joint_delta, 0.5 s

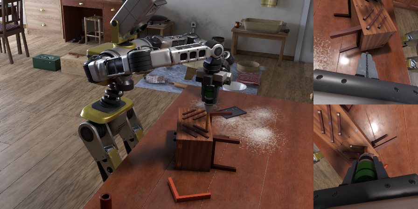R joints 112 18 -100 75 -69 93 -35, 498 -68 297, 0 0 -100, 100 0 0, 37. L joints 72 77 -78 104 -50 67 -73, 401 244 190, 1 -74 -68, -100 -2 0, 2. Torso joints 384. Base. Camera 987 -1352 885, -45 79 -41, 86 50 2

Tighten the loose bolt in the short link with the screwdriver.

R497499497500498499501463 L491489502502513490490499
